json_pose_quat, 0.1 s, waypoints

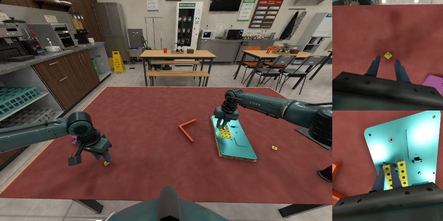R 586 -311 38, 4 -1 -100, -15 -99 0, 18. L 365 282 53, 0 0 -100, 23 97 0, 40. Base. Camera 115 2 512, 79 2 -61, 2 -100 0
{"right": {"position": [0.586, -0.311, 0.038], "rotation": [0.002, 0.997, -0.075, 0.019], "gripper": 0.018}, "left": {"position": [0.365, 0.282, 0.053], "rotation": [0.000, 0.116, 0.993, -0.001], "gripper": 0.040}, "base": [0.000, 0.000, 0.000]}

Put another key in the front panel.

{"right": {"position": [0.585, -0.310, 0.036], "rotation": [0.001, 0.997, -0.075, 0.005], "gripper": 0.012}, "left": {"rotation": [-0.006, 0.111, 0.994, -0.003]}, "base": [0.000, 0.001, 0.000]}
